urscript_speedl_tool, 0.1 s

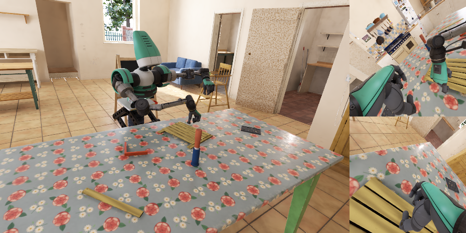R 168 621 1372, -10 99 -13, 65 16 74, 24, tips 16 19 107, 16 74 108, 7 44 74, -10 40 66, -22 39 60. L 271 416 1465, 5 96 -26, -20 27 94, 25, tips 16 -19 106, 17 -74 107, 6 -43 74, -10 -40 66, -21 -39 60. Base. Camera 1424, 2 38 92, 100 -6 0

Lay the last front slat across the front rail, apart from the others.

speedl(in_tool([0.006, -0.015, -0.064, 0.00, 0.00, 0.00]), a=5) # right
rq_move(190) # right
set_thumb([0.000, 0.000, 0.000]) # right
set_index([0.000, 0.000, 0.000]) # right
set_middle([0.000, 0.000, 0.000]) # right
set_ring([0.000, 0.000, 0.000]) # right
set_little([0.000, 0.000, 0.000]) # right
speedl(in_tool([0.000, 0.000, 0.000, 0.00, 0.00, 0.00]), a=5) # left
rq_move(190) # left
set_thumb([0.000, 0.000, 0.000]) # left
set_index([0.000, 0.000, 0.000]) # left
set_middle([0.000, 0.000, 0.000]) # left
set_ring([0.000, 0.000, 0.000]) # left
set_little([0.000, 0.000, 0.000]) # left
set_base([0.000, 0.000, 0.00])
